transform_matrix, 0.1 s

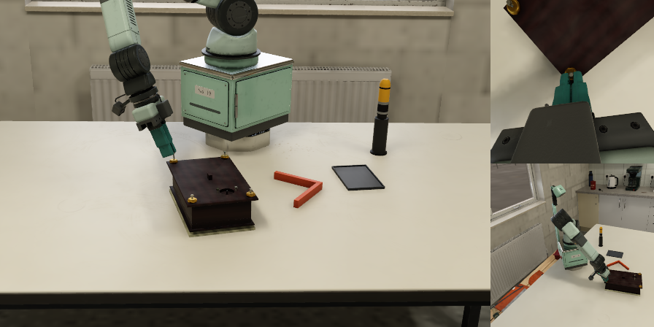R 134 -387 109, 35 18 -92, 46 -89 0, 6. Camera 1315 -1418 710, -62 69 -38, 74 68 2
matrix: 0.814 0.461 0.354 0.134 0.424 -0.887 0.182 -0.387 0.398 0.002 -0.917 0.109; gripper: 0.006

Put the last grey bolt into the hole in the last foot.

matrix: 0.815 0.460 0.352 0.132 0.424 -0.888 0.178 -0.389 0.395 0.004 -0.919 0.108; gripper: 0.000
